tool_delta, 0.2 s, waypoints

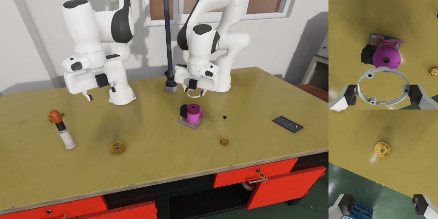R -244 276 531, 0 100 0, 77 0 64, 80. L 130 368 690, -2 99 14, 90 8 -43, 68. Camera 563, -2 56 83, 100 4 0

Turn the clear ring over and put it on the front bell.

R500500500 L500501531491490516490
